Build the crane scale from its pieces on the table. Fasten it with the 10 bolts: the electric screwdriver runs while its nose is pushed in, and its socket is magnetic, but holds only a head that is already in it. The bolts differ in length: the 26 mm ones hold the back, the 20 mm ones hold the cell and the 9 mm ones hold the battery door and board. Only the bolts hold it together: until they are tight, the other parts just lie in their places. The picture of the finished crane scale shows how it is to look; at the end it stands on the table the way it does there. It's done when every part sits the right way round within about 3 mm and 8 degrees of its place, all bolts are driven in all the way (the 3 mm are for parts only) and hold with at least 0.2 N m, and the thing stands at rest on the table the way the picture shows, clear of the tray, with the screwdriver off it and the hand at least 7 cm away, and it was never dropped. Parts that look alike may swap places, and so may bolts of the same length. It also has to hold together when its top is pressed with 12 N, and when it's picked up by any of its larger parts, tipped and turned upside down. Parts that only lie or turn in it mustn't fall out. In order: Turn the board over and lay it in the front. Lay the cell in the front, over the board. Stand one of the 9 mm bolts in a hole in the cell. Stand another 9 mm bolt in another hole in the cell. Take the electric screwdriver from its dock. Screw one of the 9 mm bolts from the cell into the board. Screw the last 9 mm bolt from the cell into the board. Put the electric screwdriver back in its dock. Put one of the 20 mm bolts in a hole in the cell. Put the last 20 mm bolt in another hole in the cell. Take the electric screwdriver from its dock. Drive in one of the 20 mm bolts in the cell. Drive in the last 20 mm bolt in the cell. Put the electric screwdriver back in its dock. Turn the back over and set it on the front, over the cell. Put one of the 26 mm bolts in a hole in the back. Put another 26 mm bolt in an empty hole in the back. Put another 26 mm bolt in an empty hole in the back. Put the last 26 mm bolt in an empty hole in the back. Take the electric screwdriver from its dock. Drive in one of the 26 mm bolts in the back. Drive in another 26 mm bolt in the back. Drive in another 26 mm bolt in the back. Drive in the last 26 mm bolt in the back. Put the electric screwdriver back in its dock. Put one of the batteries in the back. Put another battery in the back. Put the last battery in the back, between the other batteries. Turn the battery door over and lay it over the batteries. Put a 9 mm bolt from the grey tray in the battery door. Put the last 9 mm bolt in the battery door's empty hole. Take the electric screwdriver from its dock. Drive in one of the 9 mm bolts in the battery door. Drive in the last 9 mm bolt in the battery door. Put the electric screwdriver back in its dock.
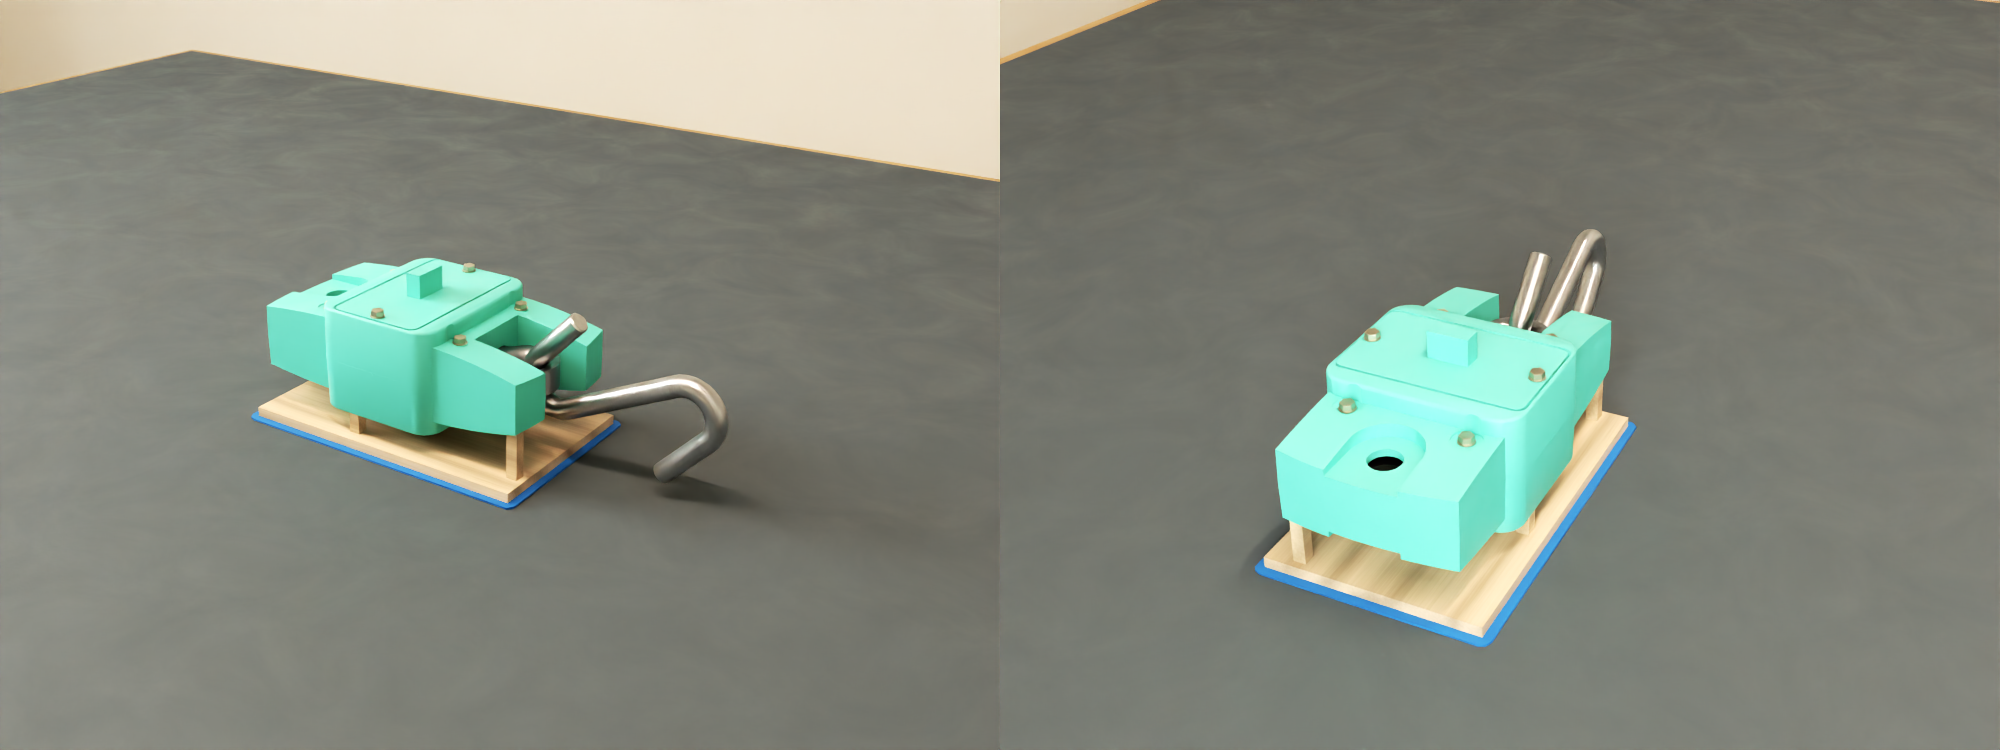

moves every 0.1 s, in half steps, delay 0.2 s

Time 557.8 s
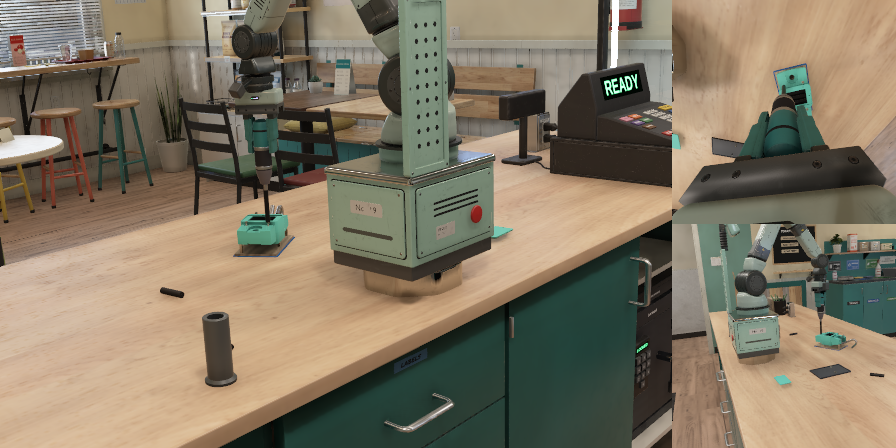C515 R460581715500600500403500525036e501461680

R503502497
R503502499
R502502501
hold
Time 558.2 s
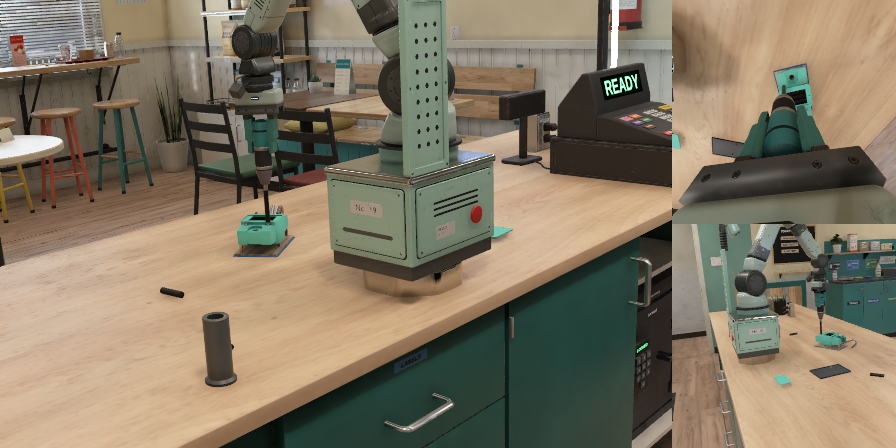C515 R460581715500600500403500525036e501461680

R501502503
R499502502
hold
R498502499
